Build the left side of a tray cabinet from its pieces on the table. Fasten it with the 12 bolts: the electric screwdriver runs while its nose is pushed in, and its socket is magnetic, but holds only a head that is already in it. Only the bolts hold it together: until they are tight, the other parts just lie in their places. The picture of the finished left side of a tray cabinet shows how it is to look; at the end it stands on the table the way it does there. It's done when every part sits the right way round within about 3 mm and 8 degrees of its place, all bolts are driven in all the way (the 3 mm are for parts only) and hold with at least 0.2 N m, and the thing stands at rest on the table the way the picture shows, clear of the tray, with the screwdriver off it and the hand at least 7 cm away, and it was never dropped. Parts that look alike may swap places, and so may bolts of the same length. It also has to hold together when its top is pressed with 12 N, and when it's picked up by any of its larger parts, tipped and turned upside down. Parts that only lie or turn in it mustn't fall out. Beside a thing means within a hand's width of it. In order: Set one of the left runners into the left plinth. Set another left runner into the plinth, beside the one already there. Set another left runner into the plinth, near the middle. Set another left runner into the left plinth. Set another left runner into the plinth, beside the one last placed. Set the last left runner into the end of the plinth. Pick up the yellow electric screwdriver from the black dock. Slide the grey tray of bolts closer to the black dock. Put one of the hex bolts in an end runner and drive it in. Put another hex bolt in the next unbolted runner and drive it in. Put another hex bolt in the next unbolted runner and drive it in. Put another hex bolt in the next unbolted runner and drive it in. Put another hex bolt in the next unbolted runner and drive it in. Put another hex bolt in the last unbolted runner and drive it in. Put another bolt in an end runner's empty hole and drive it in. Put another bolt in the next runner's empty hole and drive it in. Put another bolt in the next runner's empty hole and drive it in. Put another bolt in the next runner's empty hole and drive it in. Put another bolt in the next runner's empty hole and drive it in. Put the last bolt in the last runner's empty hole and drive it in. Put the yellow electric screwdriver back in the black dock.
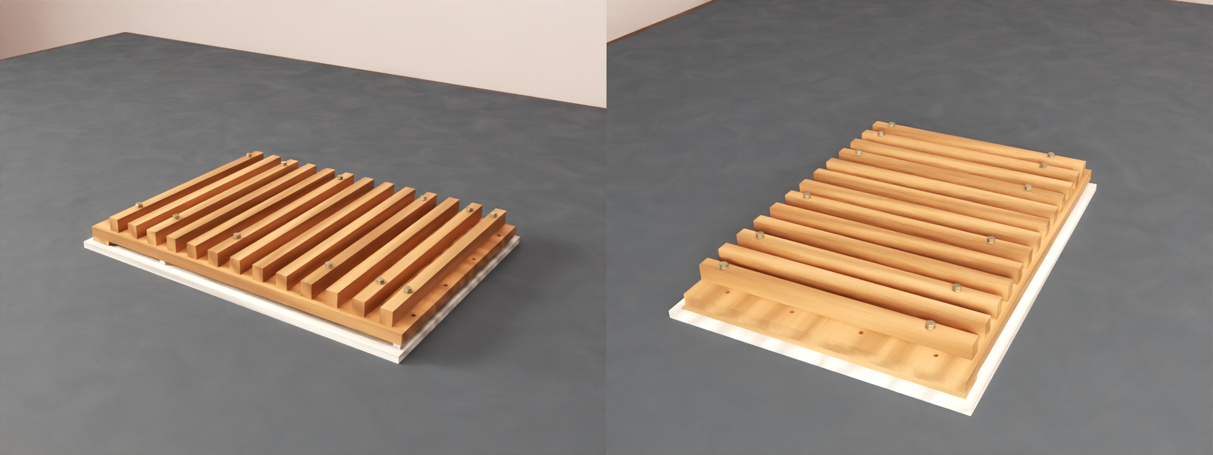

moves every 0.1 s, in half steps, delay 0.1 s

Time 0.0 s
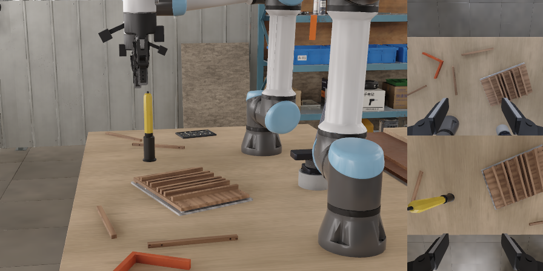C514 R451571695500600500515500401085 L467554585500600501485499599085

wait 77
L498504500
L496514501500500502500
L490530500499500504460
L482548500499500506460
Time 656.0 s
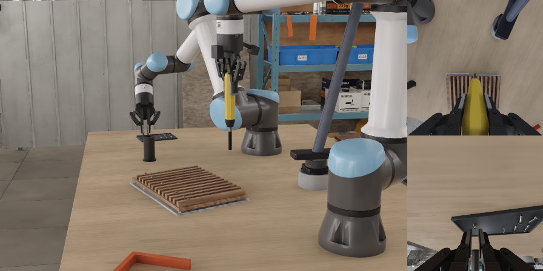C514 R444635815508579439599500513012 L522570659502600501550500414028

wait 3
R500502500
R500504500
hold
R500502500
R500502500
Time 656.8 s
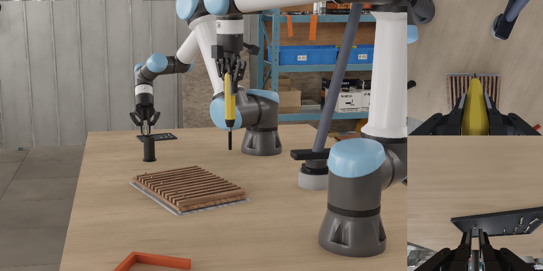C514 R444636815508579439599500513012 L522570659502600501550500414028

R500504500
hold
R500502500
R500502500
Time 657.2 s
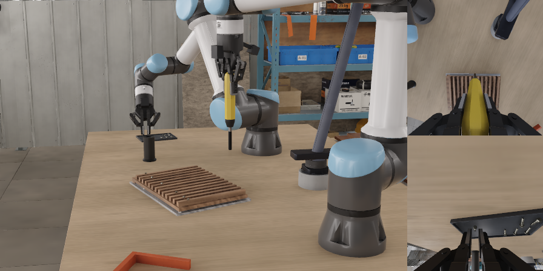C514 R444636815508579439599500513012 L522570659502600501550500414028

R500504500
hold
R500502500
R500502500
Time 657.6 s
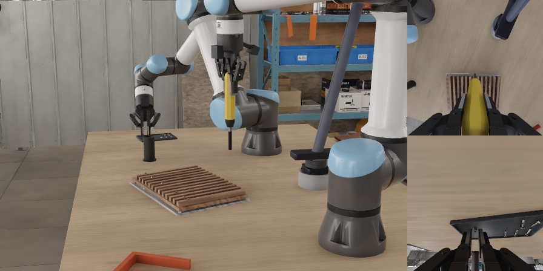C514 R444637815508579439599500513012 L522570659502600501550500414028

R500504500
hold
R500502500
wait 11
R500502500500500500494
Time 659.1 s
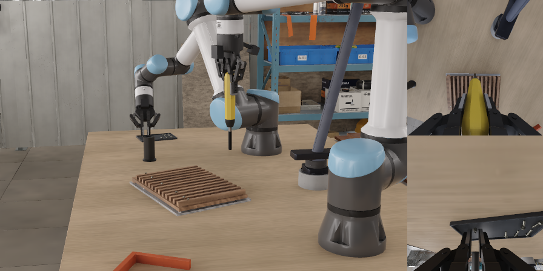C514 R444637815508579439599500513012 L522570659502600501550500414028

hold
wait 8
R500500500
R500494500
R501484496
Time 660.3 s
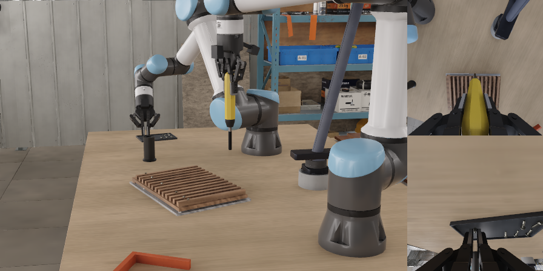C514 R444637815508579439599500513006 L522570659502600501550500414028

R504474489504502497500
R508466476507504493500
R514462457512508488500
R520464437515510483500
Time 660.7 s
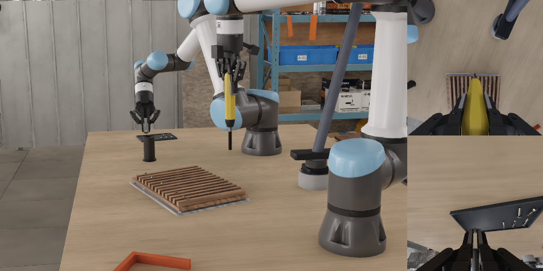C514 R445632813509580441599498512006 L522570659502600501550500414028

R527470417520512480500
R533474406526514475500
R534474402528516474500
R532476404528518476500
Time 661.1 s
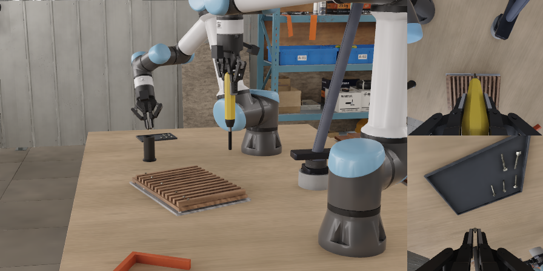C514 R450625796516586453598482500006 L522570659502600501550500414028

R534476404528518478500
R536476403526516479500
R535476399529516480500
R535476397529518480500
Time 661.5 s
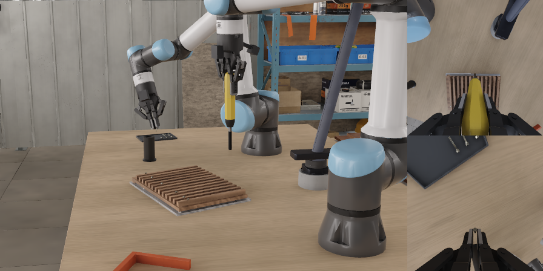C514 R458620774526591469593467482006 L522570659502600501550500414028

R535476399529518480500
R537476399529518482500
R537486399531518484500
R537496397531518484500
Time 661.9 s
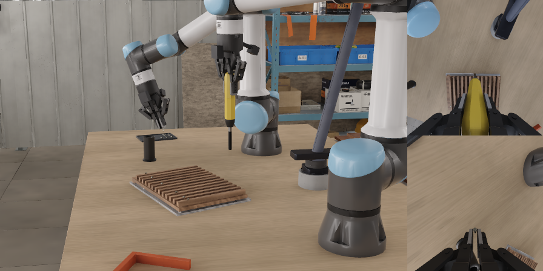C514 R466615752536592486584461461006 L522570659502600501550500414028

R537506397531520484500
R536510401532520486500
R536510403532518488500
R538508403532518488500
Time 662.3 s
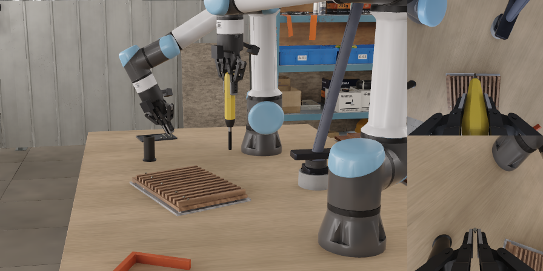C514 R474615729545589503572465440006 L522570659502600501550500414028

R540508401534518487500
R540508401535518489500
R535508399535518491500
R531508398533516492500
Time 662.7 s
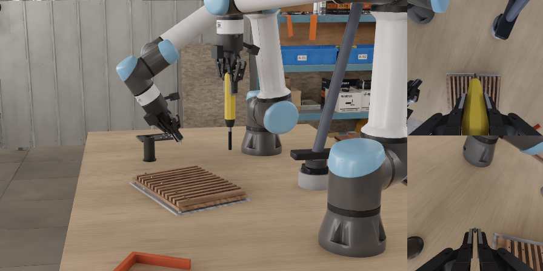C514 R483617708554582520562479424006 L522570659502600501550500414028

R529512407531514492500
R525518422527512493500
R519522443519510494500
R511524463511508496500
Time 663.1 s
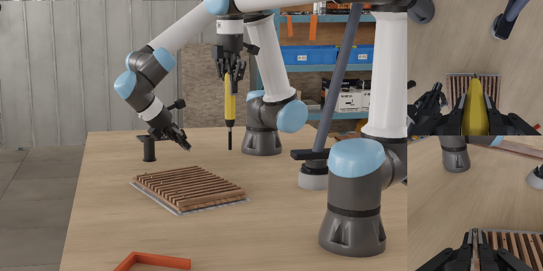C514 R489619688560573534553496415006 L522570659502600501550500414028

R504522481506504499500
R501516494
hold
R498502500
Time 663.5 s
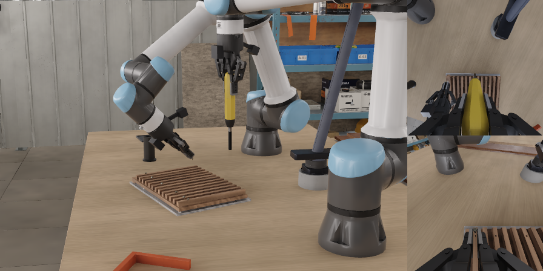C514 R491624682562569537550501414006 L522570659502600501550500414028

hold
hold
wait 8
R500502500
R500506500
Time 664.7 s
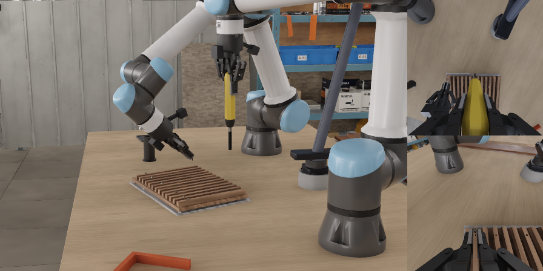C514 R491624682562570536550501413006 L522570659502600501550500414028

R500510500
R500510500
R502508500
R500508498
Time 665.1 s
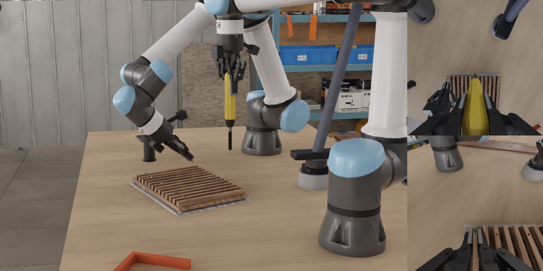C514 R491626682562570536550501413006 L522570659502600501550500414028

R500510498
R500510500
R500508500
hold
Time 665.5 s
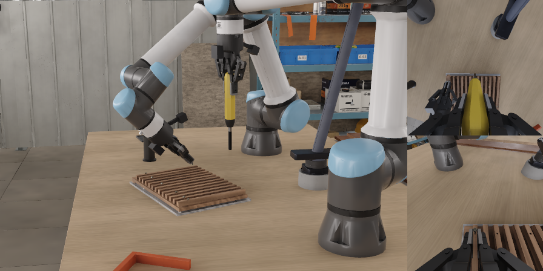C514 R491628682562570536550501413006 L522570659502600501550500414028

hold
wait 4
R500502500
hold
R500502500
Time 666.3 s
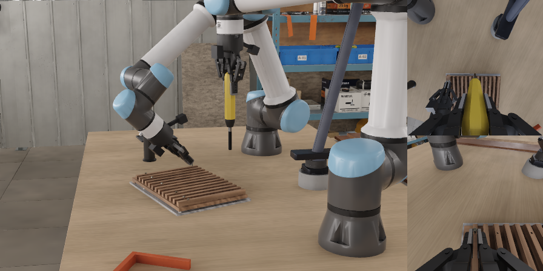C514 R491628682562570536550501413006 L522570659502600501550500414028

R500502500
R500504500
hold
hold
hold
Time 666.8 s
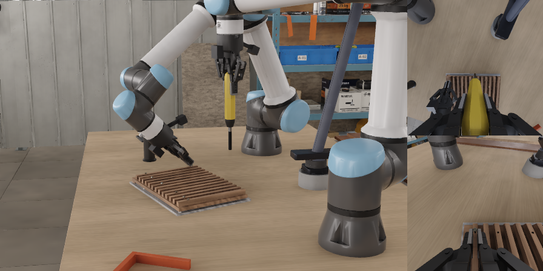C514 R491629682562570536550501413006 L522570659502600501550500414028

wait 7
R500502502
hold
hold
hold
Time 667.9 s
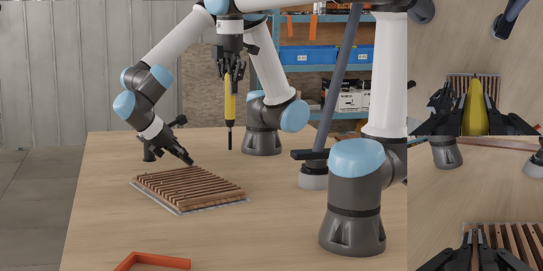C514 R491629682562570536550501413006 L522570659502600501550500414028

hold
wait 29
R502502500500500500506
hold
hold
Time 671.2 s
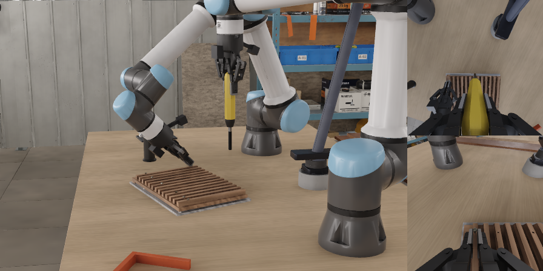C514 R491629682562570536550501413013 L522570659502600501550500414028

hold
hold
hold
hold
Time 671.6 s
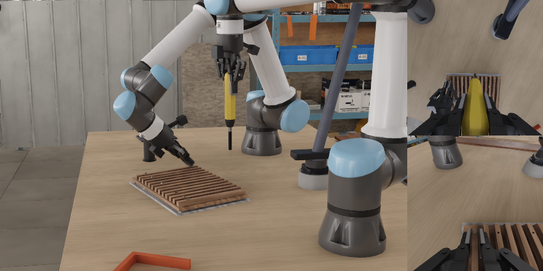C514 R491629682562570536550501413012 L522570659502600501550500414028

hold
R498498500
R500494500
R500486502
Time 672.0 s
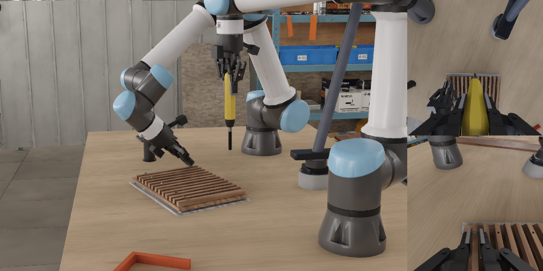C514 R491629682562570536550501413012 L522570659502600501550500414028

R499476506
R495472517503504504500
R492472534506508509500
R488478553509512515500 L498498502
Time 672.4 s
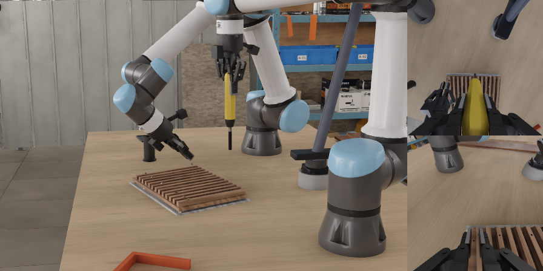C514 R490624685561571536548503412012 L522570659502600502550500414028

R484488572512514520500 L495500507
R479494592513518524500 L487504515
R479498600513520526500 L476510523
R478500604516520528500 L462516536
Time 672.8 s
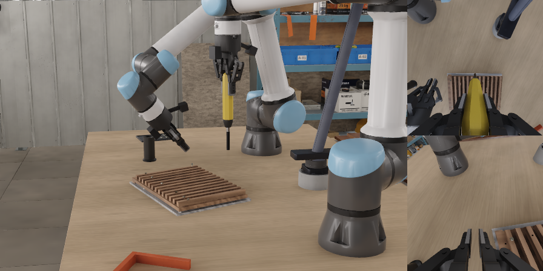C514 R486622702554577534535517408012 L520571662502600501550500414028

R477500602516522528500 L447520551
R477500602514522528500 L437524561498502500500
R475502603512522528500 L435526564
R477502602512522528500 L442526558
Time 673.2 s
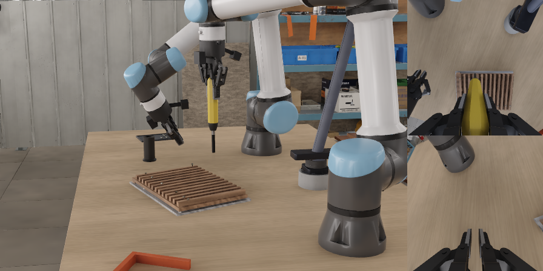C514 R482622724544583534514531406012 L508576673502600500550499413028

R476502607512524528500 L445524552
R476502605512524528500 L455518539
R475502601510524529500 L469512527
R474502599509524527500 L483506516
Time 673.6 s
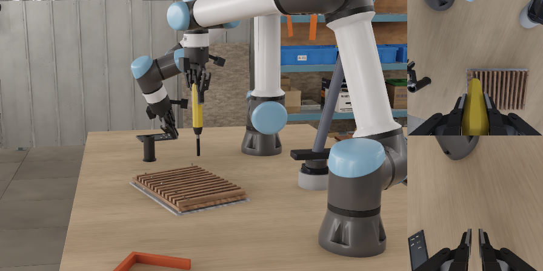C514 R476622747533589532489538408012 L498581683502600500550499413028

R473502603509524527500 L491500508
R473504603507524527500 L498498502
R474508605506526529500
R473510603505526527500
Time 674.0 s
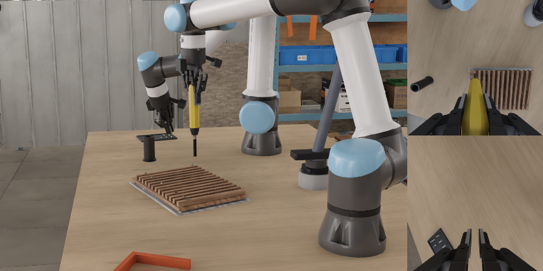C514 R471623770521593531464537414012 L496582685502600501549500413028

R474508605505526527500
R476508605503526528500
R476508605503526528500
R477506600503526526500
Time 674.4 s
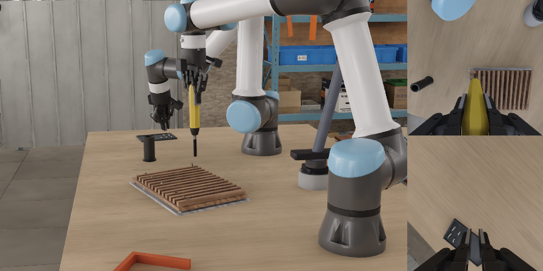C514 R465625793509595529440529425012 L496582685502600501549500413028

R476506605501528526500
R474506607499528527500
R475506603499526527500
R476506596499526525500
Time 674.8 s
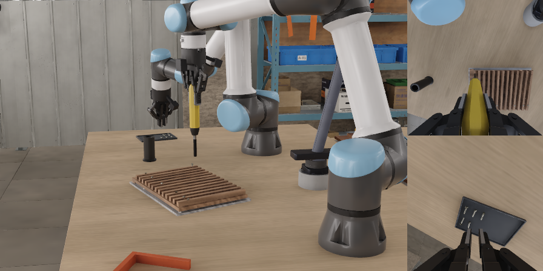C514 R461626816497596528422515440012 L496582685502600501549500413028

R478504584498522521500
R482504567498516519500
R487502547499512515500
R491502526500506508500
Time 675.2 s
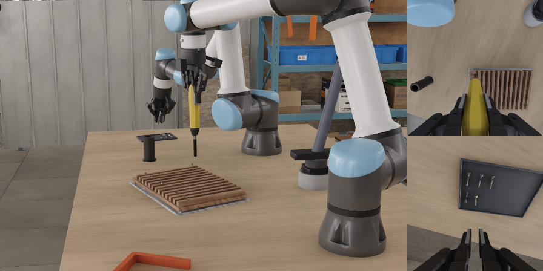C514 R457627832487595527412502452012 L496582685502600501549500413028

hold
hold
hold
hold
